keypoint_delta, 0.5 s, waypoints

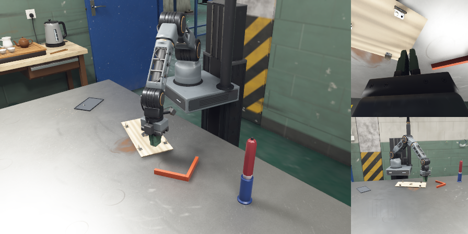R -89 656 1038, 0 100 1, 85 0 -52, 6. Base. Camera 1477, -1 47 88, 100 2 0

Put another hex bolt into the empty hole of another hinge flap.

R433498525509501503489501495 B500500500
